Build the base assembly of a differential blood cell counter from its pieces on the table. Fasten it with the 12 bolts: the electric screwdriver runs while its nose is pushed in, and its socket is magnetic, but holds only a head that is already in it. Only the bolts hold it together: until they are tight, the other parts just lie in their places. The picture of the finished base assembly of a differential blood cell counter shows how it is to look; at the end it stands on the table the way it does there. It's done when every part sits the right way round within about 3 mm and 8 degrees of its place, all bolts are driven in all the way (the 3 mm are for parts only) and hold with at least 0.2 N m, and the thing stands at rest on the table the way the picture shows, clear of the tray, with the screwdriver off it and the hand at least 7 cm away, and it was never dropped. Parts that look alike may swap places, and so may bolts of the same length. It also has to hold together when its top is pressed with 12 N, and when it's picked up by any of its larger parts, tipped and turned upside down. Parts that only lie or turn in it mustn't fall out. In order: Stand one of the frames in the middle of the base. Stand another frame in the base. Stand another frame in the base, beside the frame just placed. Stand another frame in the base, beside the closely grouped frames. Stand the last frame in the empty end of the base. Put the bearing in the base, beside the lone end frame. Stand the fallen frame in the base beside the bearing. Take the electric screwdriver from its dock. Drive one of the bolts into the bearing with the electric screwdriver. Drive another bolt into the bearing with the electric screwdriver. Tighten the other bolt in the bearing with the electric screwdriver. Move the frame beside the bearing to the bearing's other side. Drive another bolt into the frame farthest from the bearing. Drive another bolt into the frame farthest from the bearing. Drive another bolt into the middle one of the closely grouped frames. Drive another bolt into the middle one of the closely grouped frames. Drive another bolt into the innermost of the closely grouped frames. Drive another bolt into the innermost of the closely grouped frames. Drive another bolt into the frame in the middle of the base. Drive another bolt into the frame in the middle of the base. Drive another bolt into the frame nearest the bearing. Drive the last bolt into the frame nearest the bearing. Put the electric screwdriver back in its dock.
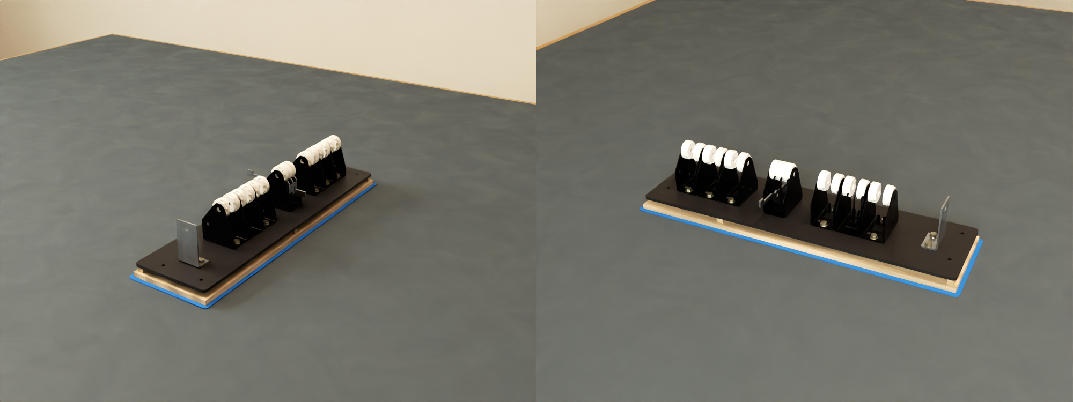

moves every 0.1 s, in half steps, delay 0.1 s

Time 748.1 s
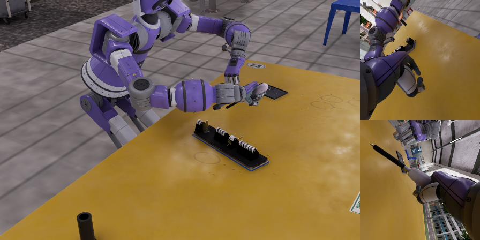C528 R567694649580560509516465592000t535564602i520538567m506537567r491535560e457672621 L554705712512599493535502594001t518465607i518441608m507457573r490460565e550669808

R420440472478476458500 L543446565508442514500
R421440470478476458500 L541446565508442512500
R422442472478476458500r499509493 L542446563505440511500
R424444471478476458500m499509492 L543444565505440509500
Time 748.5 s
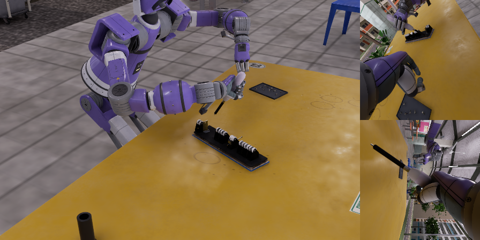C528 R554682644591539514494477597000t535564602i520538567m506537567r491535560e441674618 L561695724505600500498500600001t518465607i518441608m507457574r490460566e545660819

R424442471478476458500 L542444569502440508500
R426448473478476458500 L542442569502440506500
R431456476479478462500 L542442569501442504500
R447482480484482471500 L542444567499444502500
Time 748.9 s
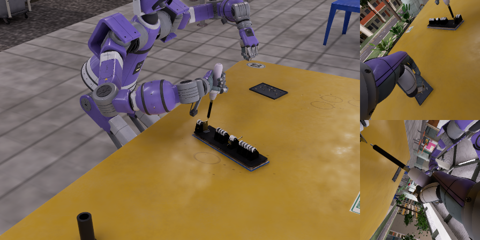C528 R538671639596514525475497597000t535564602i520538567m505537567r491535560e430674617 L570683738500600502457498590001t518465607i518441608m507457574r490460566e538652828

R469514486491488482500 L542446567498444499500
R488540493496494493500r498509493 L534456557498452499500
R497544497 L526464543499466498500
R499532498i500509490 L516478527499480498500
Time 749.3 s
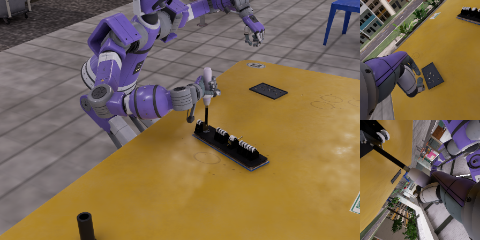C528 R534676637595507530470504595000t535564602i520538567m505537567r490535560e427676618 L577674750500600500429500571001t518465607i518441608m507457574r490460566e532647834

R500516500 L508490512
L501498504500498500500
L500500500
hold
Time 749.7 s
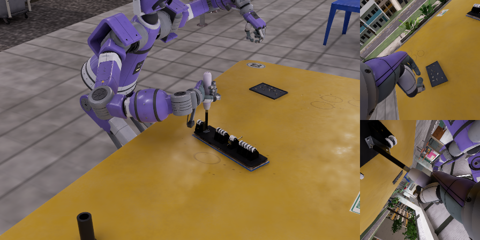C528 R534678637595507530470504595000t535564602i520538567m505537567r490535560e427677618 L578673751500600500426500568001t518465607i518441608m507457574r490460566e532646834

Ri501509490r500509494
hold
hold
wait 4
Ri502509490
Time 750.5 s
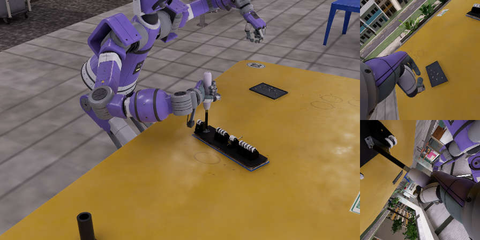C528 R534678637595507530470504595000t535564602i520538567m505537567r491536560e427677618 L578673751500600500427500568001t518465607i518441608m507457574r490460566e532646834

hold
hold
Rr499509493
hold
Ri501509490
hold
hold
hold
Rm501510492
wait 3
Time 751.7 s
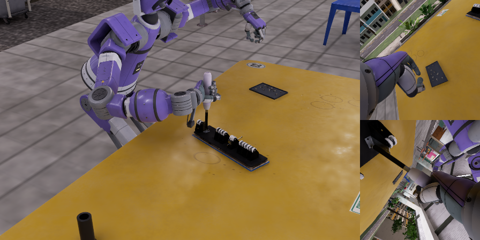C528 R534678637595507530470504595000t535564602i520538567m506537567r491536560e427677618 L578673751500600500427500568001t518465607i518441608m507457574r490460566e532646834

Ri500509490
Rm499510492
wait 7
Ri501509490
hold
hold
Rr498509493
hold
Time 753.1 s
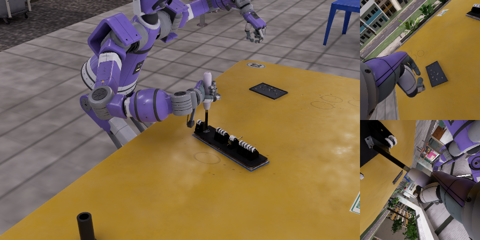C528 R534678637595507530470504595000t535564602i520538567m505537567r490535560e427677618 L578673751500600500427500568001t518465607i518441608m507457574r490460566e532646834

Ri502509491
hold
Rr499509493
hold
hold
Rr500509493
hold
Ri501509490
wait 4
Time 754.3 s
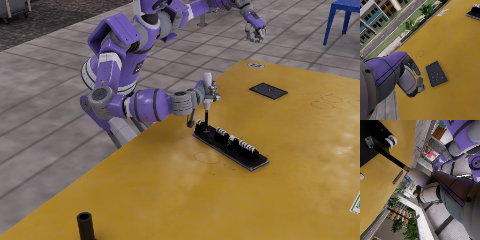C528 R534678637595507530470504595000t535564602i520538567m505537567r491536560e427677618 L578673751500600500427500568001t518465607i518441608m507457574r490460566e532646834

Ri500509490
hold
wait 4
Ri501509490r499509494
hold
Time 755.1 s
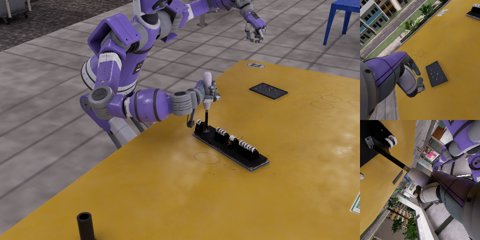C528 R534678637595507530470504595000t535564602i520538567m505537567r491536560e427677618 L578673751500600500427500568001t518465607i518441608m507457574r490460566e532646834

hold
hold
Rm501510492
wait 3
Rr498508493
Rm499510492
hold
hold
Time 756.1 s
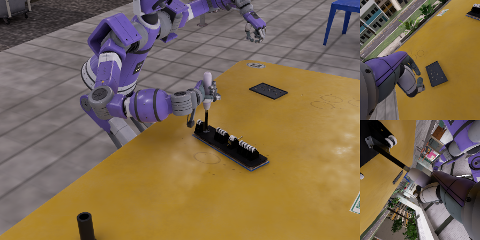C528 R534678637595507530470504595000t535564602i520538567m505537567r490536560e427677618 L578673751500600500427500568001t518465607i518441608m507457574r490460566e532646834

Ri502509490
Rr500509493
hold
hold
hold
hold
Ri501509490
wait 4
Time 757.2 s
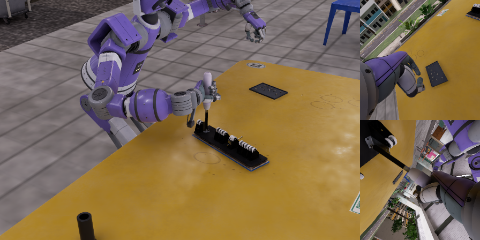C528 R534678637595507530470504595000t535564602i520538567m505537567r490536560e427677618 L578673751500600500427500568001t518465607i518441608m507457574r490460566e532646834

Ri500509490
hold
hold
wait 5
Ri501509490
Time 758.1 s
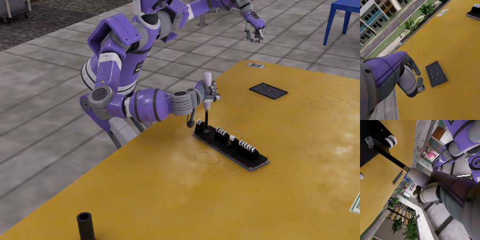C528 R534678637595507530470504595000t535564602i520538567m505537567r490536560e427677618 L578673751500600500427500568001t518465607i518441608m507457574r490460566e532646834

hold
hold
Rm501510492
hold
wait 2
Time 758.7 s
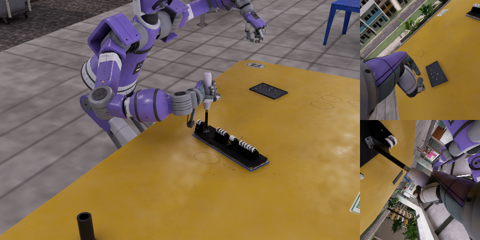C528 R534678637595507530470504595000t535564602i521538567m506537567r491535560e427677618 L578673751500600500427500568001t518465607i518441608m507457574r490460566e532646834

Ri502508490
Rm499509492
hold
hold
Ri501509490
hold
hold
hold
Rr498509493
Ri500509490
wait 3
R499502504
R498506507r500509493
R496508507m500510493
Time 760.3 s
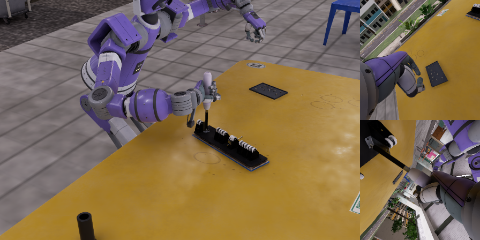C528 R534679638595507530469504595000t535564602i520538567m505537567r490535560e427677619 L578673751500600500427500568001t518465607i518441608m507457574r490460566e532646834

R497510503i501509490
R497510503
R499508502
R498504501
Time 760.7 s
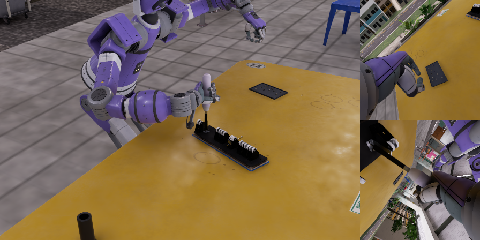C528 R534681638595507530470504595000t535564602i520538567m505537567r490536560e426678619 L578673751500600500427500568001t518465607i518441608m507457574r490460566e532646834

R500504500
R500504500
hold
R500506500
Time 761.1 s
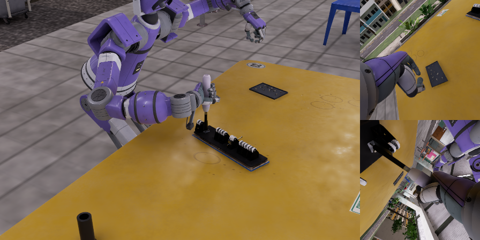C528 R534681638595508530470504595000t535564602i520538567m505537567r490536560e426678619 L578673751500600500427500568001t518465607i518441608m507457574r490460566e532646834

R500508500i502509490m500509492
hold
Rr499509494
hold
hold
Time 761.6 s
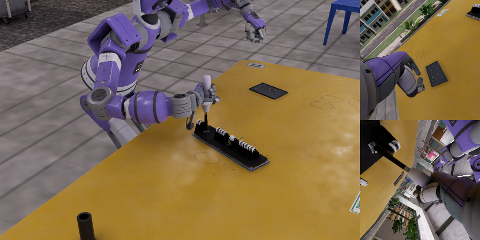C528 R534681638595508530470504595000t535564602i520538567m505537567r490536560e426678619 L578673752500600500427500568001t518465607i518441608m507457574r490460566e532646834

Ri501509490
hold
hold
hold
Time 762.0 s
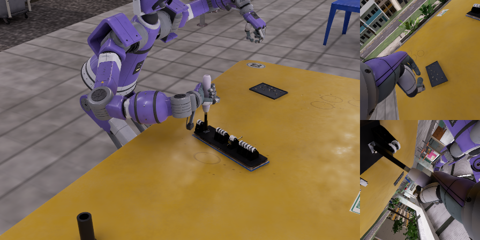C528 R534681638595508530470504595000t535564602i520538567m505537567r490536560e426678619 L578673752500600500427500568001t518465607i518441608m507457574r490460566e532646834

R500508500
R502506501
hold
hold
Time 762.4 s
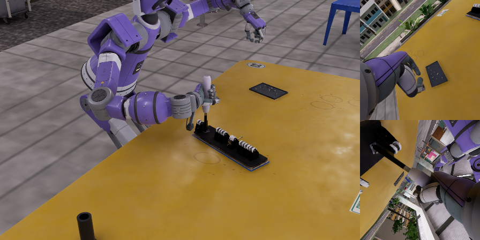C528 R534682639595508530470504595000t535564602i520538567m505537567r490536560e427679619 L578672752500600500427500568001t518465607i518441608m507457574r490460566e532646834

hold
hold
Ri500509490r499508493
hold
